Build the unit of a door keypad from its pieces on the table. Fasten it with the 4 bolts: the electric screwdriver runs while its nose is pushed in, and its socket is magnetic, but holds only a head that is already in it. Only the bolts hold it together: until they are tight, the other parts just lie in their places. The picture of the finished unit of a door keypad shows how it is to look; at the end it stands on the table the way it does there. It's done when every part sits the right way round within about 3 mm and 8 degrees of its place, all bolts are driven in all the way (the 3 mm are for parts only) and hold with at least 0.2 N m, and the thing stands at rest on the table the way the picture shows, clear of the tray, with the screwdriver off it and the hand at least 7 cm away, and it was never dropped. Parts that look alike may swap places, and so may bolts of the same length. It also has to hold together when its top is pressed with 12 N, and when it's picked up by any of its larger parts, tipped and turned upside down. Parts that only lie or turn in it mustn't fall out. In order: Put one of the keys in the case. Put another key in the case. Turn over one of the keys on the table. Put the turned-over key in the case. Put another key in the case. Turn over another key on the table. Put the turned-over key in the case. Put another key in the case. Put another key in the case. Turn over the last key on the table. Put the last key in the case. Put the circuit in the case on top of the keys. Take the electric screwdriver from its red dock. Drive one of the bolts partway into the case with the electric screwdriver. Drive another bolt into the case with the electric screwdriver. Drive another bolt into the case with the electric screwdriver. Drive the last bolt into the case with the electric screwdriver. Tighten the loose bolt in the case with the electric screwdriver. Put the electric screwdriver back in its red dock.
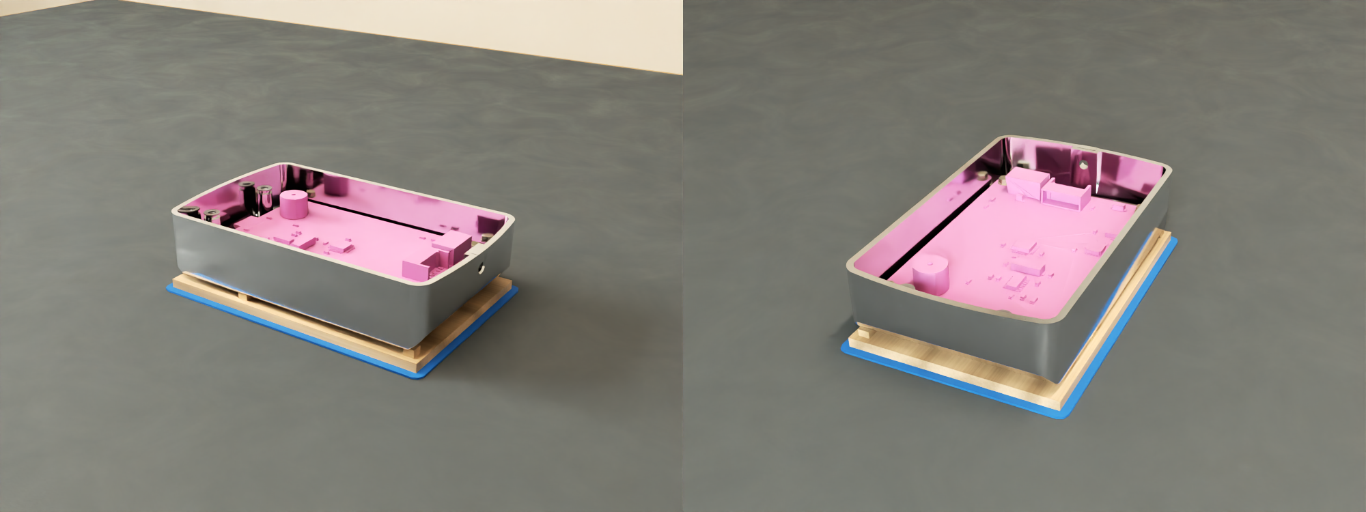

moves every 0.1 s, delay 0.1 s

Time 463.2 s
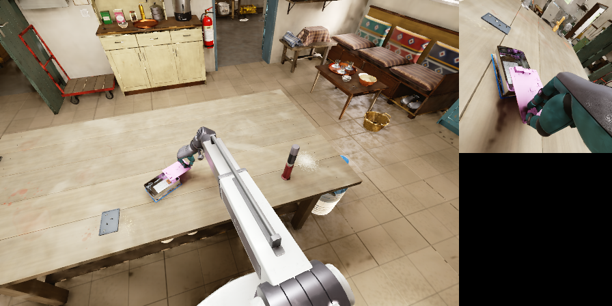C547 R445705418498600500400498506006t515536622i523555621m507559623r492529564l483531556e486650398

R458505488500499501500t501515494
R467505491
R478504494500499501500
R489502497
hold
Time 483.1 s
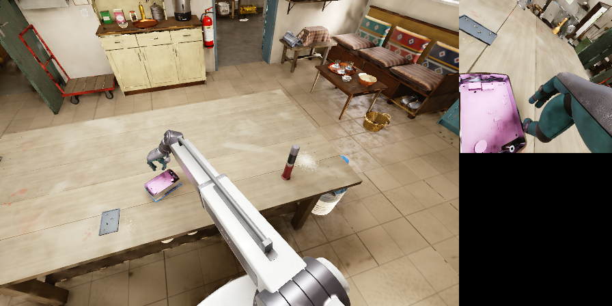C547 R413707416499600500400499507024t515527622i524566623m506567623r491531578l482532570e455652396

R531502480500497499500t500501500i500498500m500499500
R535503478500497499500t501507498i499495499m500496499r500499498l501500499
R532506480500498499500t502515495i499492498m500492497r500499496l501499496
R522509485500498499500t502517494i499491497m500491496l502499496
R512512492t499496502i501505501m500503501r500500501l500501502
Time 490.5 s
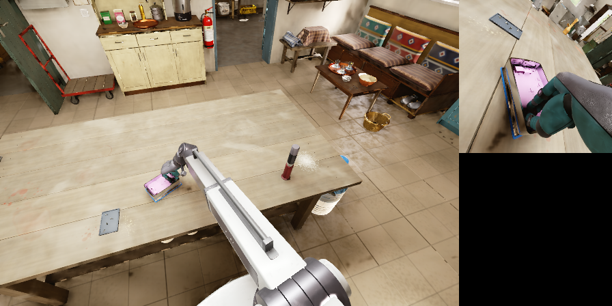C547 R428716405500600500400500502006t515535622i524553621m506559622r492528569l484530559e469659387

Rr500500496
Rl500501499
Rr500500497l500501499
Rr500500497
hold
Rr500501498
hold
hold
hold
hold
hold
hold
hold
hold
hold
Rt500513495
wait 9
Ri499495498
hold
hold
hold
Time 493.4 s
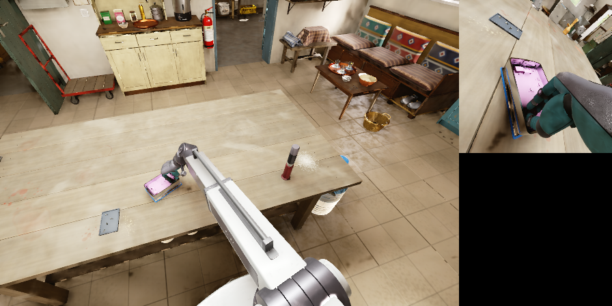C547 R428717405500600500400500502006t515535621i524553620m506559622r492529564l483531556e469659387

Rm500495498
R501500501500501500500
hold
R502500501500501500500
hold
R502500501500501500500
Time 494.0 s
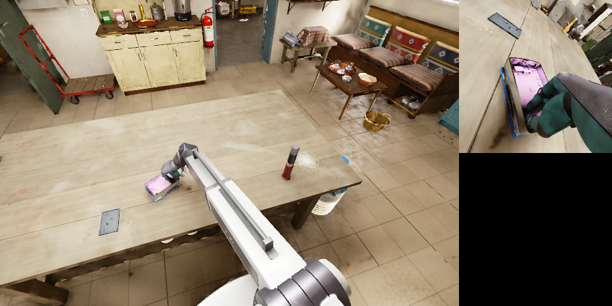C547 R429716405500600500400500504005t514535621i524553620m506559622r492529564l483531556e469659386

Rm500494497
Ri498494498m499493497
Rt501513496
hold
hold
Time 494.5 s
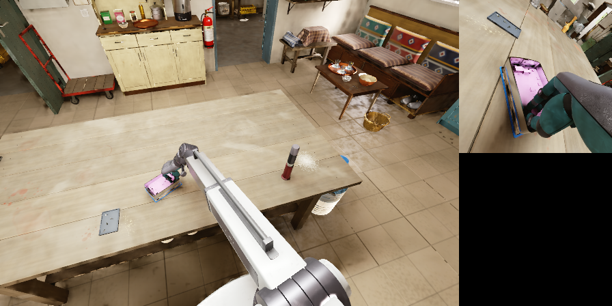C547 R429717405501600500400501504005t514536621i524553621m505559622r492529564l483531556e470659386

hold
hold
hold
Rm500492497
hold
hold
Rt502513495
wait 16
Rm500491496
hold
hold
hold
hold
hold
hold
hold
hold
hold
hold
hold
hold
hold
R501500500i499495498
R501500500500501500500
R501500500500502500500
R502500499500502500500
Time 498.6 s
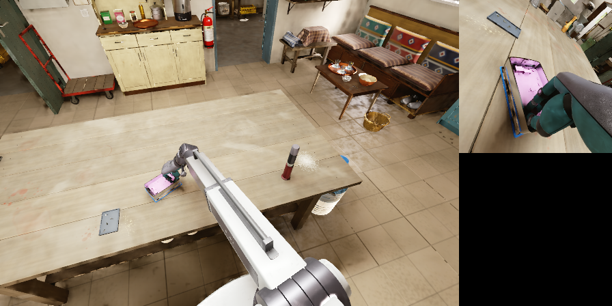C547 R429717405501600501400501506004t514536622i524552620m505559622r492529564l483531556e470659386

R502500499499502500500
Rt502512496
R501500500500501500500t503512496
hold
Rt502511496i498495498m500490496
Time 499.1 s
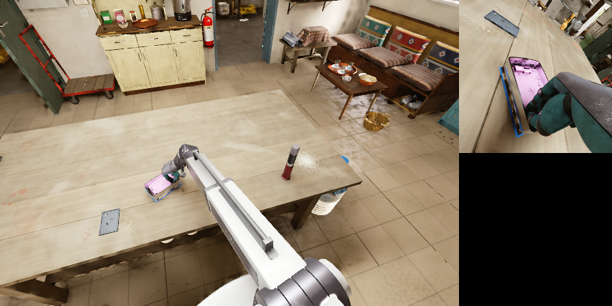C547 R430717404501600500400501508001t515538621i523551620m505558622r492529564l483531556e470659385

hold
hold
hold
hold
hold
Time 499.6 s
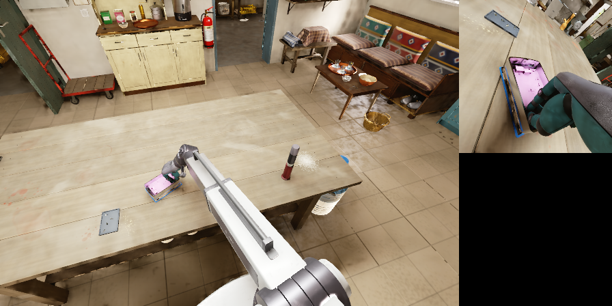C547 R429717404501600500400501508001t514538621i523550620m505557622r492529564l483531556e470659385

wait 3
Rt501511496
hold
hold
Ri499496499
hold
Ri500497499m500491495
hold
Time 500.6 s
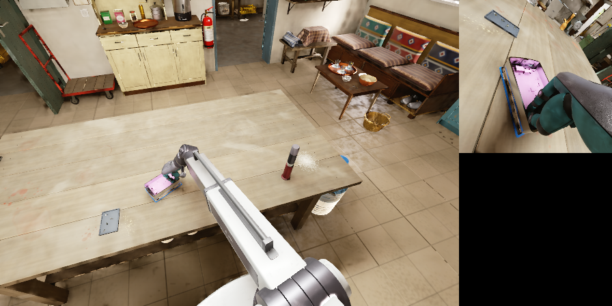C547 R429717404501600500400501508000t515539621i522548619m505556622r492529563l483531557e470659385

Rt501510496m500490495
hold
Rm500490496
Ri499498499
hold
Rt500511496m500490495
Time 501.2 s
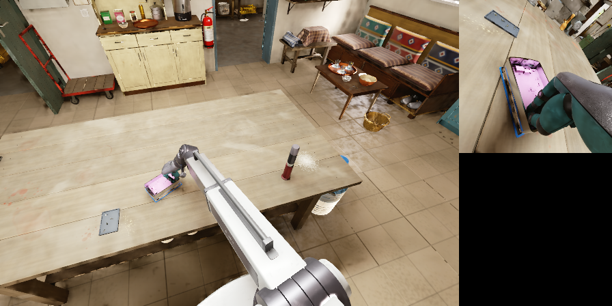C547 R429717404501600500400501508000t515539621i522546618m505556622r492529563l483531557e470659385

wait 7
Ri499497499
hold
hold
Rt500510497
Rm500489495
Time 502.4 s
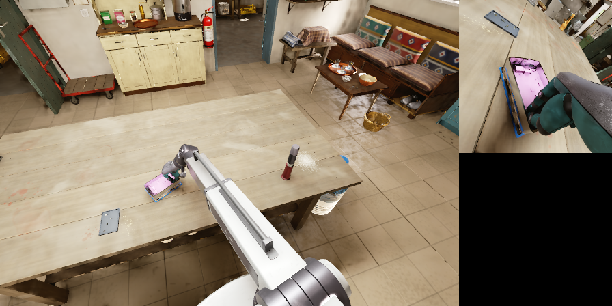C547 R429717404501600500400501508000t514539621i522546618m505556622r492529563l483531557e470659385

hold
hold
hold
Rt503515494i500498499m501493497
hold
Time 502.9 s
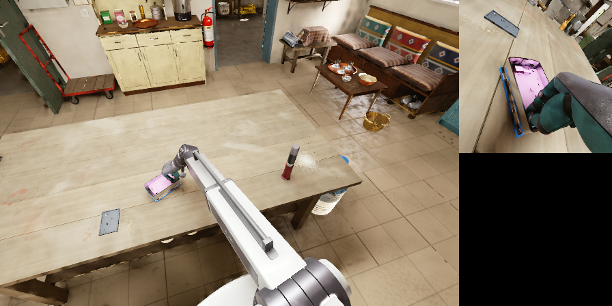C547 R429717404501600500400501508000t514539622i522546618m505556622r492529563l483531557e470659385

hold
Rt503515494i499498499m500490496
hold
Rt503512495i500499500
hold
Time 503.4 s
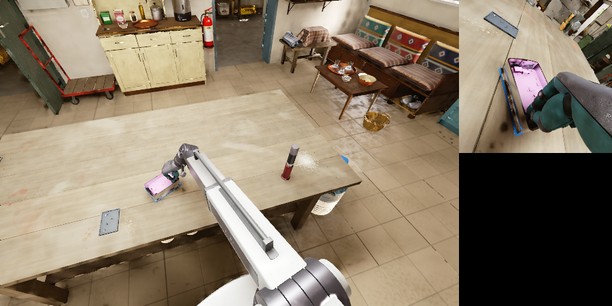C547 R424715405500600501400500507000t512548618i522544617m505557623r492529563l483531557e464658386

Ri500499500
Ri499499500
Ri498497499
Rm500496499
hold
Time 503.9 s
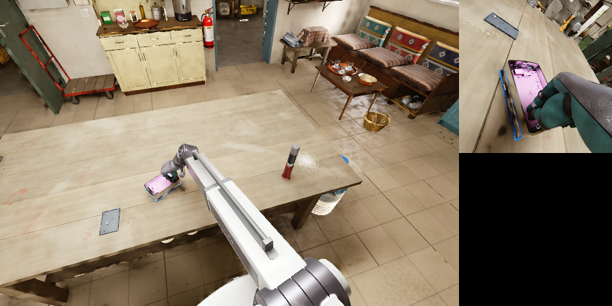C547 R429715404500600500400500508000t515554616i522545618m506552621r492529563l483531557e470658385

hold
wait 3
Rt502500500
hold
hold
hold
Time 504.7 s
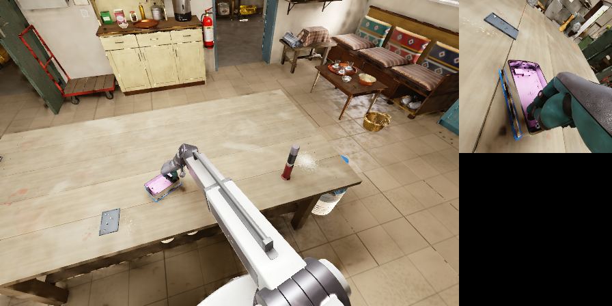C547 R429715404500600500400500508000t515554616i522545618m506552621r492529563l483531557e470658385

hold
hold
hold
hold
hold
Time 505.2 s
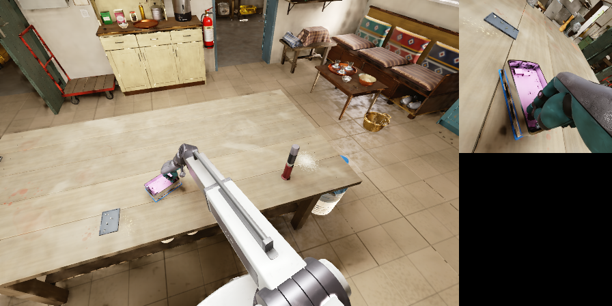C547 R429715405500600501400500508000t515554616i522545618m506552621r492529563l483531557e470658385

hold
hold
hold
hold
hold
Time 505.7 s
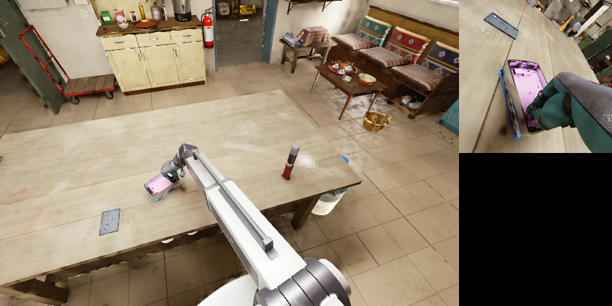C547 R429715405500600501400500508000t515554616i522545618m506552621r492529563l483531557e470658385

hold
hold
hold
hold
hold
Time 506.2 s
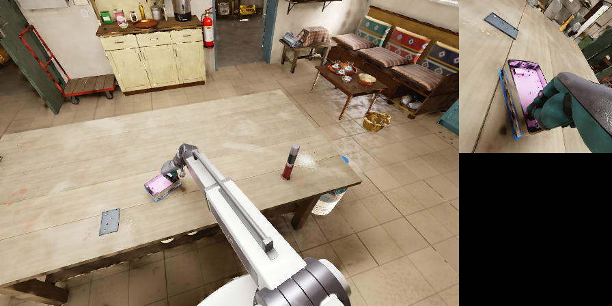C547 R429715405500600501400500508000t515554616i522545618m506552621r492529563l483531557e470658385

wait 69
Rt503507496i498494497m499492497l501500501
R503505501t505518489i496489494m499487493l501500502
R501500501500500500500t505520487i496488494m499485492l501500501
R501500502t505517488
hold
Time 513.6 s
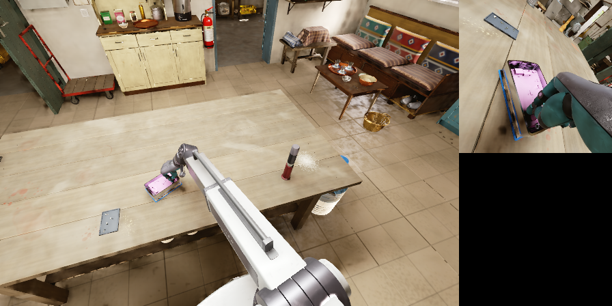C547 R429715404500600501400500507000t515558614i522543617m505549620r492529564l484531557e470658384

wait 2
Rt505516488
Ri496489493m499488492
Rl500500499
Rl500500499
Ri496490494
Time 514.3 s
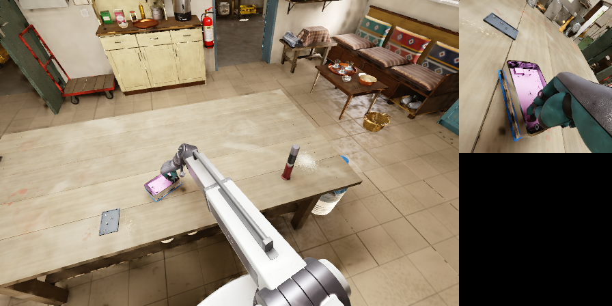C547 R428715404500600501400500508000t516559614i521542616m506548620r492529563l483531556e470658384

hold
Rl500500501
hold
hold
Rl501500500
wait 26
Rt504514490i496491495m499488493
Rt503505496i499498499m500495496r500500503l500500502
Rt500485505i502511504m500509501r499501510l500500505
Rt499471508i502521505m501515502r499501508l499501512
Rt499470508i502519505m501518504r499502509l499501508
Rt499471509m501518506r500501503l499500504
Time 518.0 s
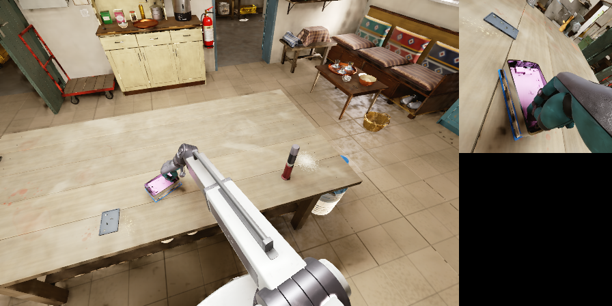C547 R429715404500600501400500508000t516556612i521545616m506551616r491530574l482531566e470658384

Ri503521507r500501503l500501502
Rr500501503l500501502
Ri503519506l500501504
Ri503519505
Ri502519506
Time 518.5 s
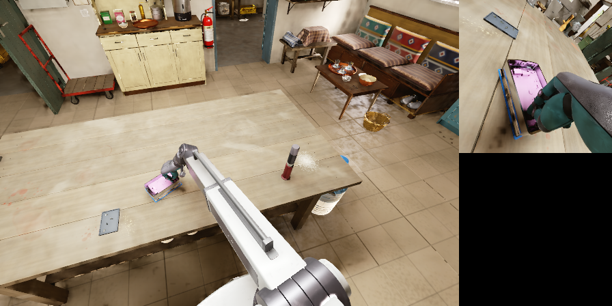C547 R429715404500600501400500508000t516555612i521544616m505553618r491532578l482532570e470658384

Ri503520506
Ri503522507m501514505
Ri503521507
Ri503522507
hold
Ri503521507
hold
hold
Ri503523507
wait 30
Rt500479510i503519507m501509506
Ri503517506m501507505
R500500500t500482509i503519506m501509505
R499500500t500483509i503515505m501506504
Rt499485509m501503504
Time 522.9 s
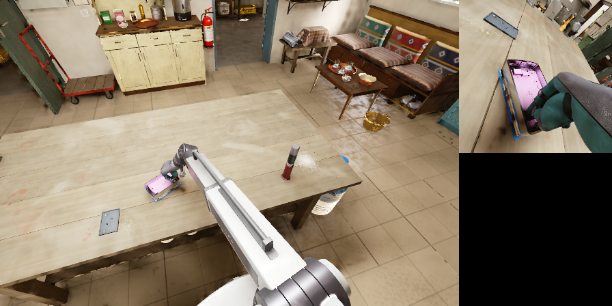C547 R429715404500600501400500508000t516556613i521545617m505553619r491532578l482532570e470658384

R500499500t499486509i502515506
R500498500t499487508m501507503
R499498500i502513505
R499498500i502510504
R500496500i502506503m501505502
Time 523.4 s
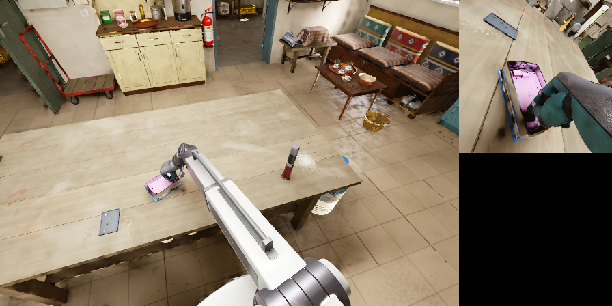C547 R428715404500600501400500508000t516559614i522547618m506555621r491532578l482532570e469658384

R500493500t499480507i502510503m501502502
R499488501t499479507i502511503m501503502
R497485503t499481507i502510503m501502502
R489486510t499478508i503514504m501506502
R480489517t499481508i502512504m501504502
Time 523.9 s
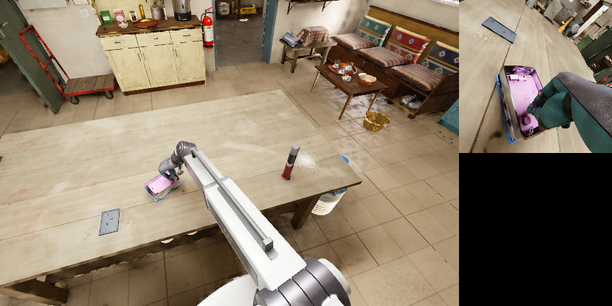C547 R427709405500600501400500508000t516556614i522545618m506553621r491532578l482532570e467653385

R471494525t499478508i503514505m501508502
R467499528499500499500i503515505
R472500524t499475508i504519505m501511502
R481499516t499471508i502521505m501514503
R492499507t499469508i503520505m501516503
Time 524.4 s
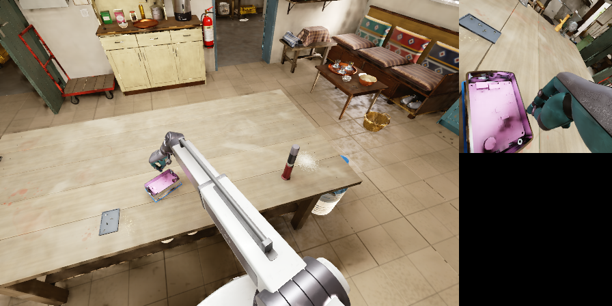C547 R412707416502600499400502508000t516556613i522545617m506554619r491532579l482532570e453652398

Ri503521506
Rt500470510
Rt500471510
R501499501i501513503
hold
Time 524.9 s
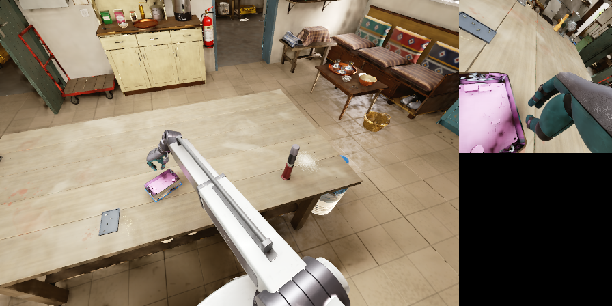C547 R411707417501600500400501508023t515529621i524564622m507569622r491532579l482532570e453652398

hold
hold
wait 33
R502500500t500502500i500497500m500499500
R507500497t500505500i500495500m500496500
R514499492500499500500
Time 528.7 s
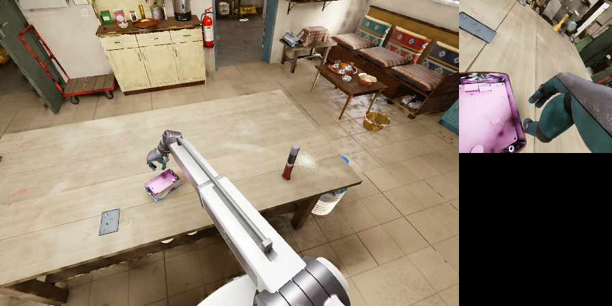C547 R411707417501600500400501508027t515526622i524568623m507569622r491532579l482532570e453652398

R525498486500498500500t500501500m500501500
R533499481500497500500t501509498i499494499m500496499r500499498l500500499
R536501480t502519493i498490497m499491497r500499496l501499496
R533503482500498500500t503523491i498488497m499488496r500499496
R523507487500498500500t499493503i501505501m500502502r500500501l500500502
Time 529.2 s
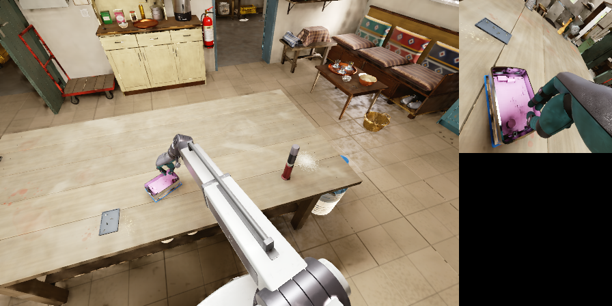C547 R426707409501600500400501505002t516542618i523557621m506561621r491531576l482532567e465651390

R514511493t498485506l500501502
R506513498l500501502
R501512501l500501502
R500510501i500501500
R501508501
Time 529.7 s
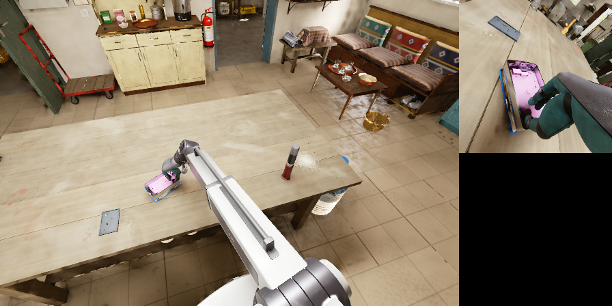C547 R430713406501600500400501503018t515531622i524564623m506565623r491531578l482532569e471656387

R501506501l500500501
R500505501
R500504501
R501503500
hold
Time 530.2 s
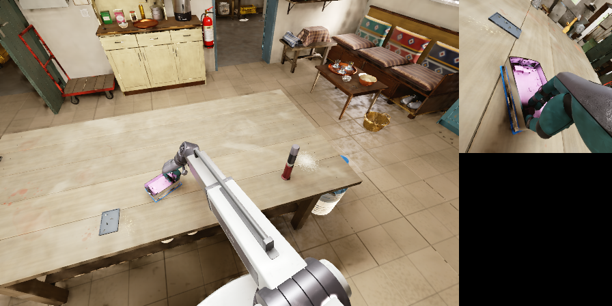C547 R430716406501600500400501503017t515532622i524564623m506565623r491531578l482532570e470658387

Rt501497500
hold
Rt501496501
Rt502495501
hold
Rt502494502
hold
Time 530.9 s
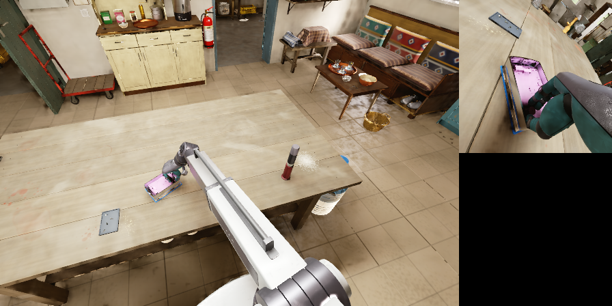C547 R430716406501600500400501503017t514533621i524564623m506565623r491531578l482532570e470659387

Rt502494502
Rt502494502
Rt502493502
hold
hold
Rt503492501
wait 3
Rt503491502
hold
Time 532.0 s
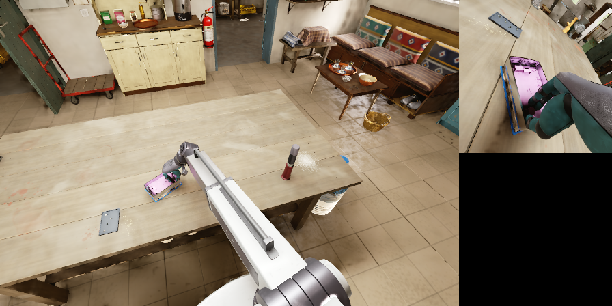C547 R430716406501600500400501503017t515532622i524564623m506565623r491531578l482532570e470658387

hold
hold
Rt503490502
hold
hold
hold
Rt503489502
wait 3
Rt503489502
hold
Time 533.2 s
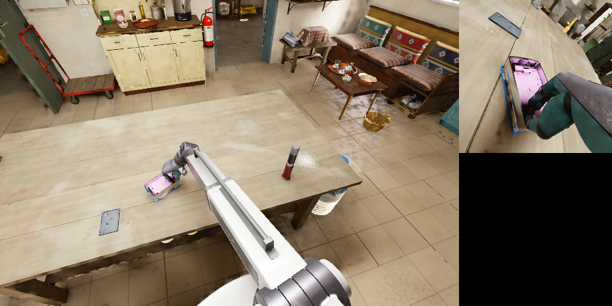C547 R430716406501600500400501503018t515531622i524564623m506565623r491531578l482532570e470658387

Rt503488503
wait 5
Rt504488501
hold
hold
R502501500
hold
hold
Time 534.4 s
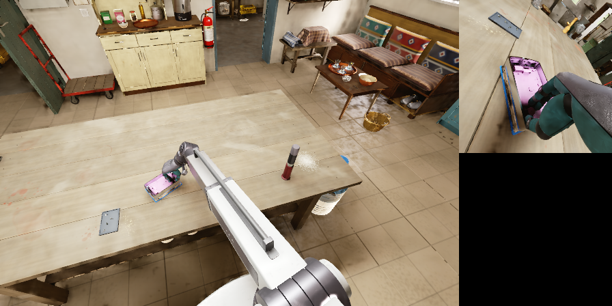C548 R432717403501600500400501503018t515531621i524564623m506565623r491531578l482532570e472659384

R502501500t503488502
R501501499
R501501499
R500501500
Rt503490502
R501501499t503491502
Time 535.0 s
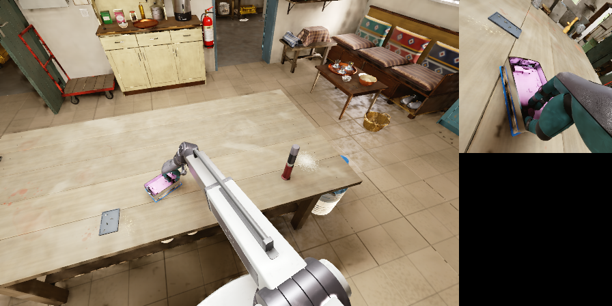C547 R429716406501600500400501503022t515528622i524564623m506565623r491531578l482532570e469658387

Rt503492502
Rt503493502
R502502500t504494502
Rt504495502
Rt504495501
Rt504496501
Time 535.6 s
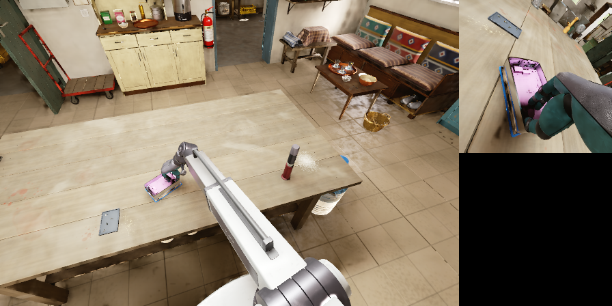C547 R429716406501600500400501503021t515528623i524564623m506565623r491531578l482532570e469659387

Rt504496500
Rt504496500
Rt504497500
hold
Rt504497501
Rt504498501
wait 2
Rt503498500
hold
Rt503499500
hold
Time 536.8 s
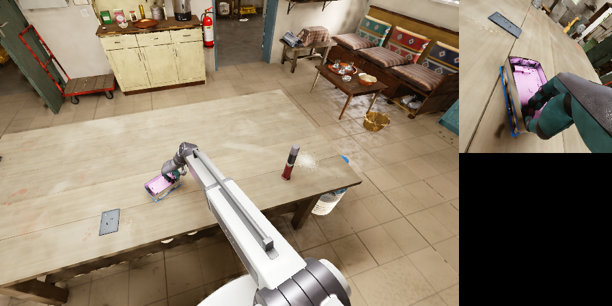C547 R429716406501600500400501503020t515529622i524564623m506565623r491531578l482532570e469659387

hold
hold
Rt503499500
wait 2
Rt503500500
Rm500500499
